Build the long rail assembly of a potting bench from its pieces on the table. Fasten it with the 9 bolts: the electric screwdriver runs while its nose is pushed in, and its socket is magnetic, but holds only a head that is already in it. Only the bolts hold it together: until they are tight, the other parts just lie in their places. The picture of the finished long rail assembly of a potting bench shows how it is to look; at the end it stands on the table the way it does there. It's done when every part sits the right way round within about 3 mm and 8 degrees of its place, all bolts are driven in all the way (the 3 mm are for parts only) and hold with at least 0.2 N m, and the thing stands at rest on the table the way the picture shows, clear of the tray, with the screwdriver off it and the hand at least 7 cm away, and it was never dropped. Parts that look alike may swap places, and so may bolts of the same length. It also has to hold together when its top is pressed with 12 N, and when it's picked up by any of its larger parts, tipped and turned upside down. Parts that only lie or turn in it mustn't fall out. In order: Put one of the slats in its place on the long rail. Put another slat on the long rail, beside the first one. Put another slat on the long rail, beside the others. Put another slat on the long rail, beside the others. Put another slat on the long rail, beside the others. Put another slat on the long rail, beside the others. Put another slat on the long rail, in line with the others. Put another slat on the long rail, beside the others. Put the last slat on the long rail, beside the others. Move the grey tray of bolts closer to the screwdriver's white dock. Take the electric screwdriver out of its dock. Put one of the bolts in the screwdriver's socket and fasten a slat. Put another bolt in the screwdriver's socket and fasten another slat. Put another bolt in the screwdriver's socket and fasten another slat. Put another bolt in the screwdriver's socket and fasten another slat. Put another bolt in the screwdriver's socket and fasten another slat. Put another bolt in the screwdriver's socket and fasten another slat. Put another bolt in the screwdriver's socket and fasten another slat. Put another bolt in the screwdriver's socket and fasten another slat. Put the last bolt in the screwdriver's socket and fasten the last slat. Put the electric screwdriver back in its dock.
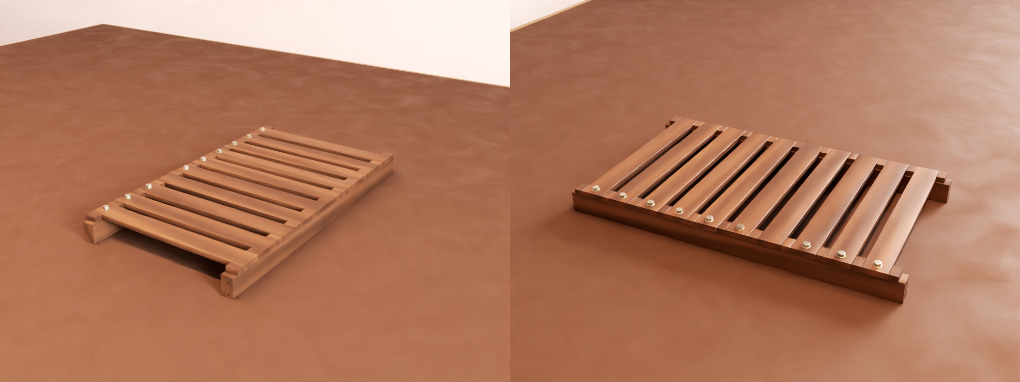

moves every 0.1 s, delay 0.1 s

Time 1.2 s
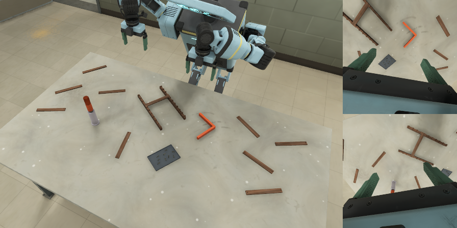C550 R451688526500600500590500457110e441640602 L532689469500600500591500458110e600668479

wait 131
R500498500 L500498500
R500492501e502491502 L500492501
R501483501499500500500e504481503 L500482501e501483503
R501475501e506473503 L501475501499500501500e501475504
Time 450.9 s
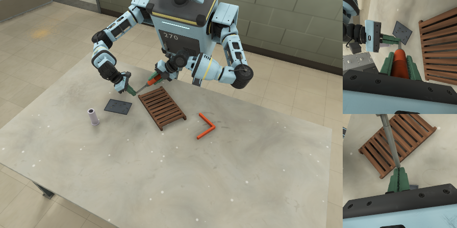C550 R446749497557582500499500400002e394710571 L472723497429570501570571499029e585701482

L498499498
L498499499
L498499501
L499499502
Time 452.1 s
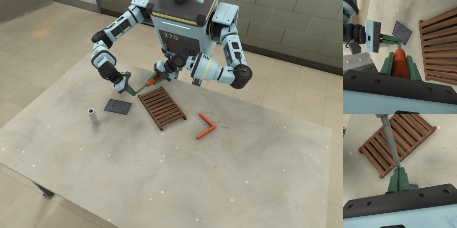C550 R446749497556583500499500400001e393709571 L471724497429571501571571499029e583701482

R502497500500500499500 L498501500
L501499500
R502498500 L502498500
hold
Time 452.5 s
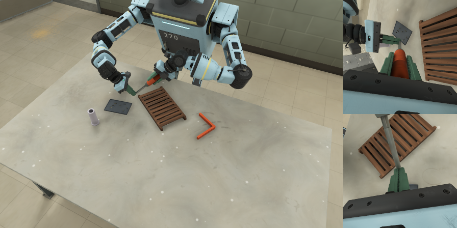C550 R446748497556583500499500400001e393709571 L471723497429571501571571499029e584701482

hold
hold
hold
hold
L500499500
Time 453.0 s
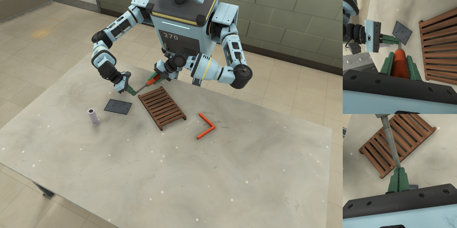C550 R446748497557582500499500400001e394709571 L471723497429571501571571499029e584701482

L501498500
L502498500
hold
hold
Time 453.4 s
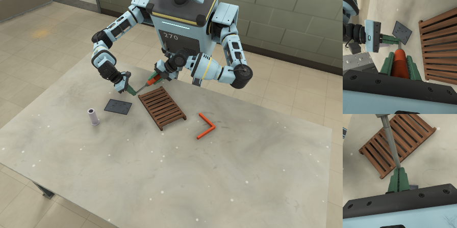C550 R447748497557582500499500400001e394709571 L472723497429571501571571499029e584700482

hold
hold
hold
hold
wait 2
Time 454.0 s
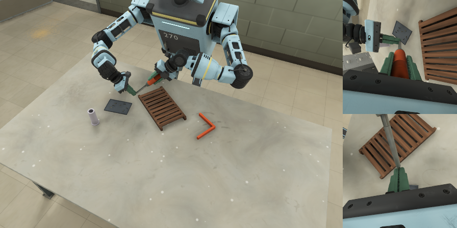C550 R446748497557582500499500400001e394709571 L472723497429571501571571499029e584700482

L500499501
hold
L500499500
hold
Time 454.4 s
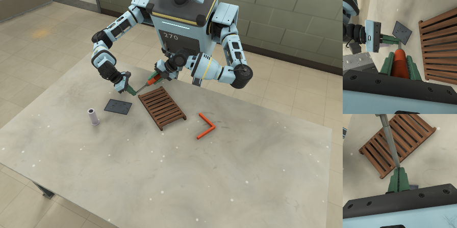C550 R446748497557582500499500400001e394709571 L472723497429571501571571499029e584700482

hold
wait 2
L500500500
L499500500
L499500501
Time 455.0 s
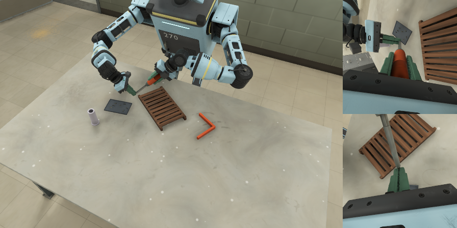C550 R446748497557582500499500400002e394709571 L472723497429571501571571499029e584700482

L500500502
L502501501
L502502499
L501501498
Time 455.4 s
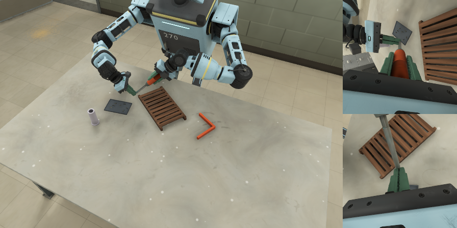C550 R446748497557582500499500400002e394709571 L472723497429571501571571499029e584701482

L500500497
L499499498
L498498499
L497497500
